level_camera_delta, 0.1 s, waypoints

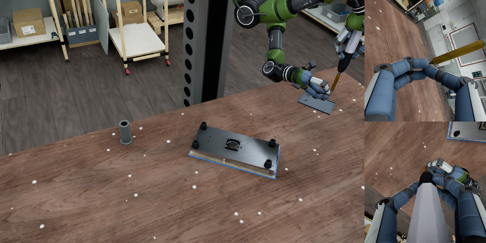R 554 548 929, -2 100 -4, -99 -2 17, 19, tips 0 -17 145, 12 21 146, -12 18 146. L 543 709 918, 79 20 -58, -17 -83 -53, 0, tips 0 4 129, 12 -3 131, -12 -4 131. Base. Camera 1683, 1 68 73, 100 -2 0

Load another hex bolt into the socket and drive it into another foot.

R500500500500500500486t500528486i500475489m500477490 L500500500500500500500t500499500i500501499m500502499 B500499500
